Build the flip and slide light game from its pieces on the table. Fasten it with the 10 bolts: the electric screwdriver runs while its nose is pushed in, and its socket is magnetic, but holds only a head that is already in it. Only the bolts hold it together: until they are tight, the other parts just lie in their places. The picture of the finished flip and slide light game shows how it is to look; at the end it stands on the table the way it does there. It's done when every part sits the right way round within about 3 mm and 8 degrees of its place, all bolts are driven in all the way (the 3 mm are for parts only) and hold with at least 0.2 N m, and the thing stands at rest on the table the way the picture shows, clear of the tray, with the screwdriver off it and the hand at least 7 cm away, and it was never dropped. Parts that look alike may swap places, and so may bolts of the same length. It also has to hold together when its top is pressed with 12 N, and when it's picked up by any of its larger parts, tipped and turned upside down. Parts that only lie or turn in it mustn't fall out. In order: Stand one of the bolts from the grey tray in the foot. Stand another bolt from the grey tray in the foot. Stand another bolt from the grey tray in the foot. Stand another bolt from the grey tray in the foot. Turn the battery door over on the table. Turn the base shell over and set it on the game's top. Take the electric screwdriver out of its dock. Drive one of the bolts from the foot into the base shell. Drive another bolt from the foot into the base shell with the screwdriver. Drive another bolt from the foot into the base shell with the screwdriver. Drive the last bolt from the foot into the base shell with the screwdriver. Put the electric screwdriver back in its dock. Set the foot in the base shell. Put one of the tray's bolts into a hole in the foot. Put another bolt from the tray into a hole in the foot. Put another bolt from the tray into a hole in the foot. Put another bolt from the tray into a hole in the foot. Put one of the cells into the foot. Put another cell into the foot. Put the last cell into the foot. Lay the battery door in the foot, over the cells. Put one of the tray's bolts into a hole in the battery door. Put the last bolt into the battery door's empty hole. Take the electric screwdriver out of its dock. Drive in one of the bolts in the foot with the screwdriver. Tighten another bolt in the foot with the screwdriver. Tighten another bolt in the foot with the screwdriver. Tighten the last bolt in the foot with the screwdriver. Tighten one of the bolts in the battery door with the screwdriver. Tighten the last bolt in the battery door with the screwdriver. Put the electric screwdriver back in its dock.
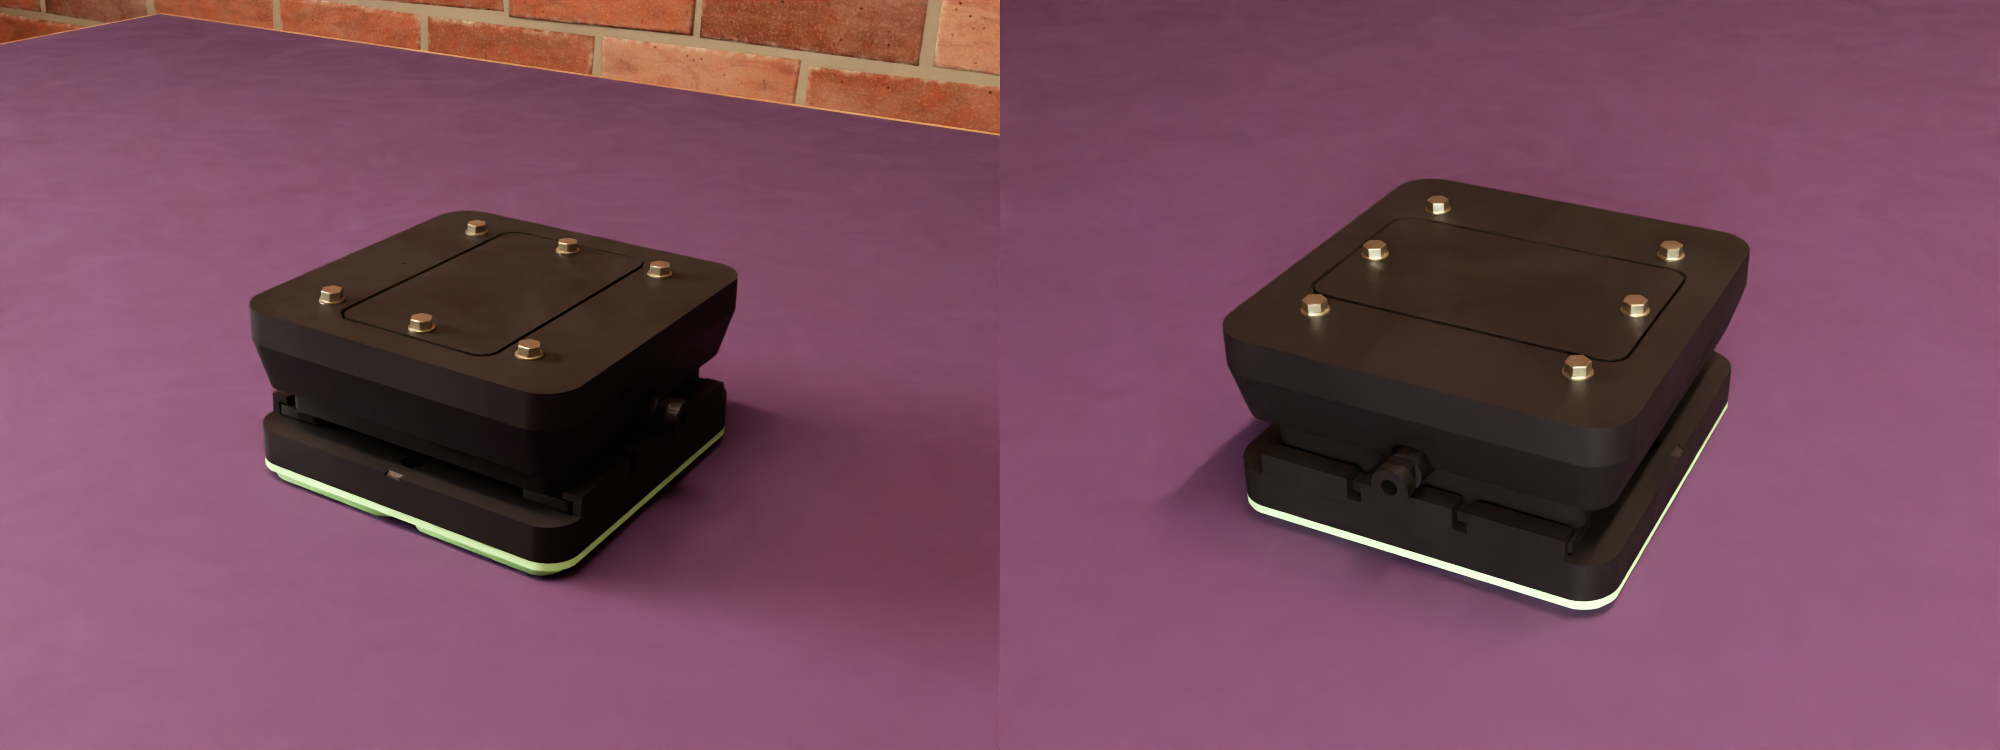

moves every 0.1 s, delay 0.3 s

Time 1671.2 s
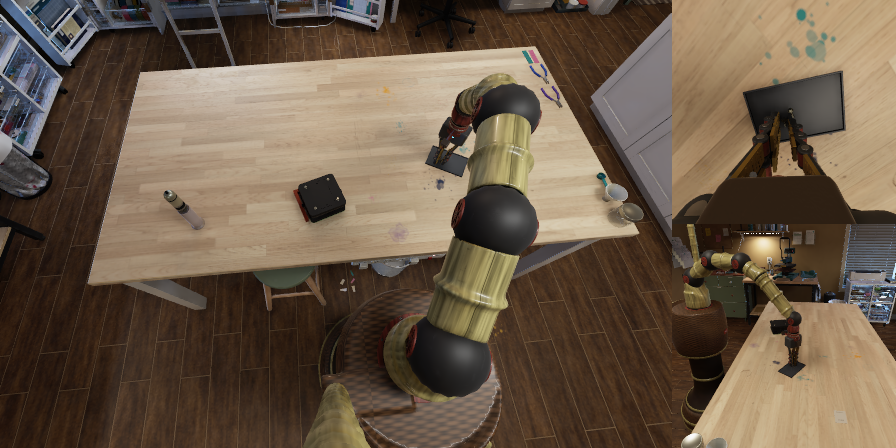C565 R598736428500600499582499442013e574601350

hold
R499498498500500500495
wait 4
R499497500500500500497
hold
hold
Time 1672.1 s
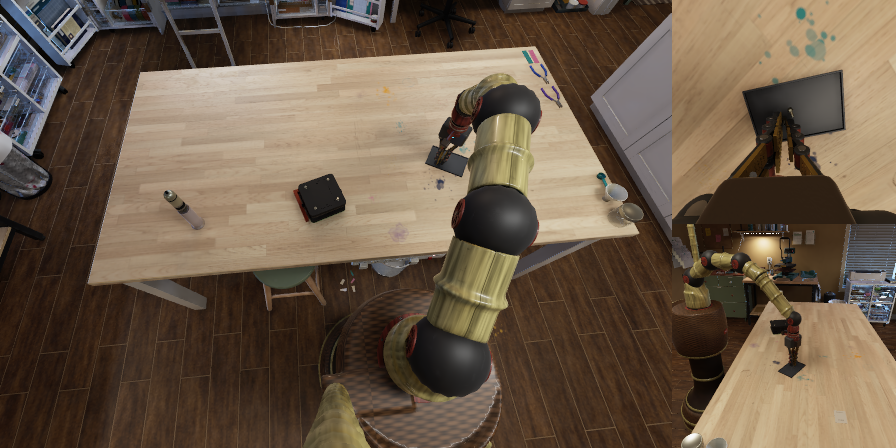C565 R598736428500600499582499442006e574600349

hold
R500498498
hold
hold
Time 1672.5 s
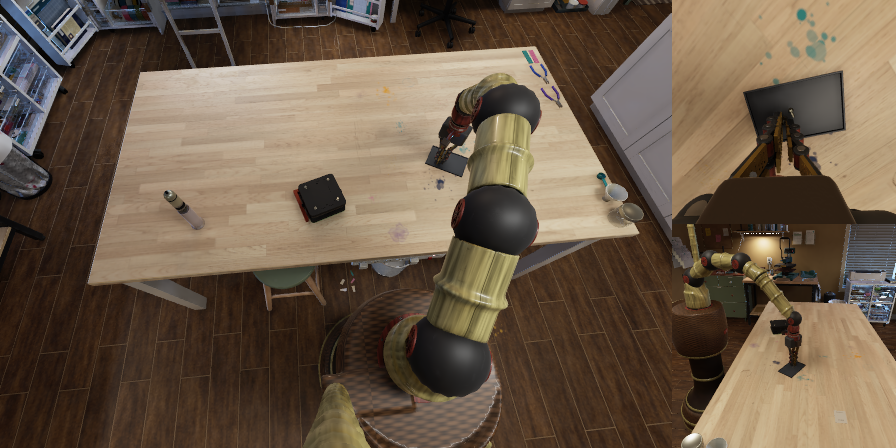C565 R598736428500600499582499442004e574600350

R499498499
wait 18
R499498499501500500509
hold
hold
hold
hold
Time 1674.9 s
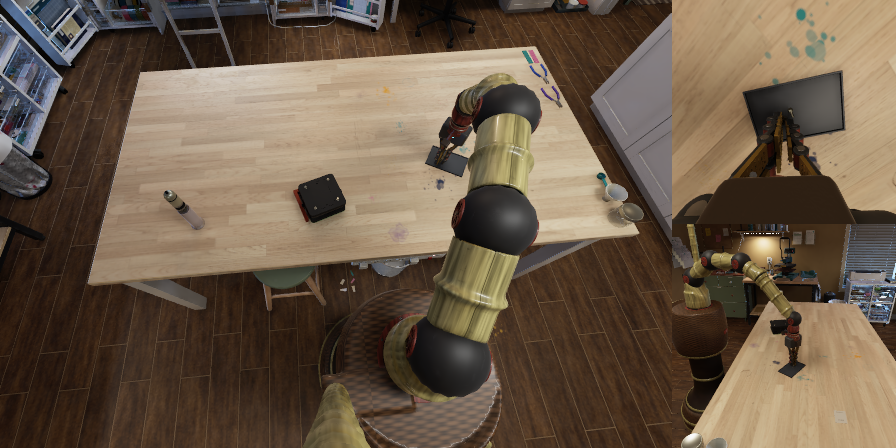C565 R598736428500600499582500442004e574600349

hold
R499497499
R499491499
R499484499
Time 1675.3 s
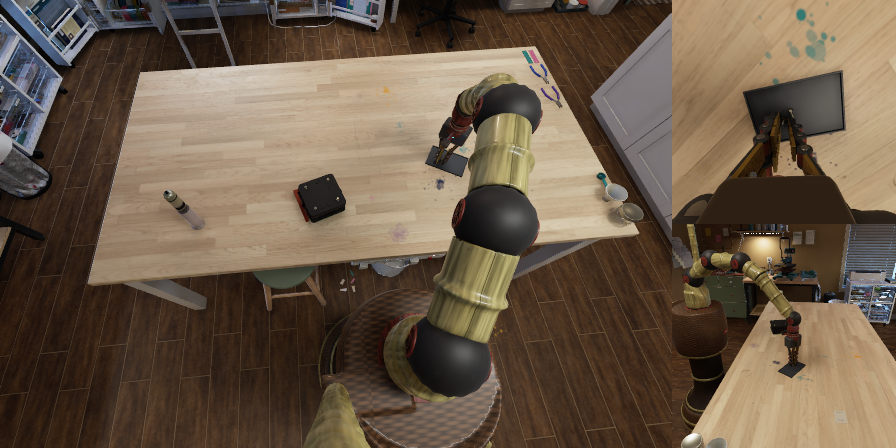C565 R598736428500600499582500442015e574600349

R499480500
R498480500
R498487499
hold
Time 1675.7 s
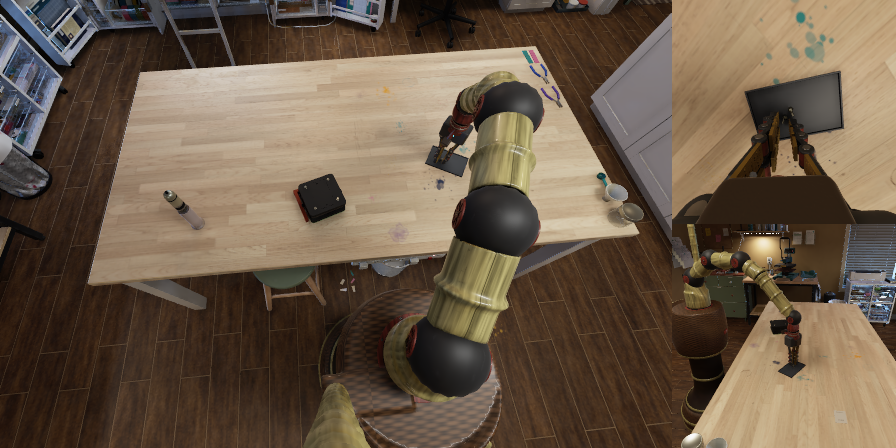C565 R598732428500600499582500442015e574597348

hold
hold
R500497499
hold
